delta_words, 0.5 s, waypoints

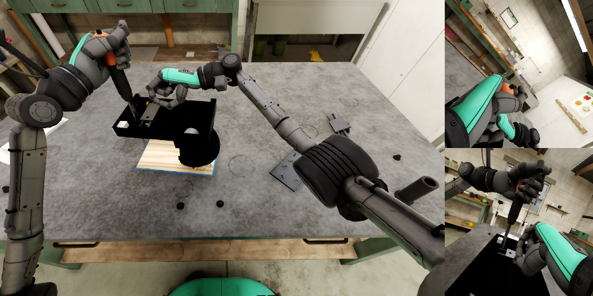R -176 317 418, -63 74 -24, -78 -60 18, 0, tips 17 41 106, 20 52 107, 7 44 64, -10 42 57, -21 41 52. L -169 146 412, 88 -8 47, 47 8 -88, 0, tips 37 -65 102, 20 -36 71, 5 -35 70, -9 -31 65, -22 -31 61. Base. Camera 531, 0 77 64, 100 0 0

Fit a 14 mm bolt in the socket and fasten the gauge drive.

R right 0 open 1t501504498i500497499m500500500r500500500l500500500 L left 1 down 4 tipaway 0t497492495i502493484m500491483r500490488l499490487
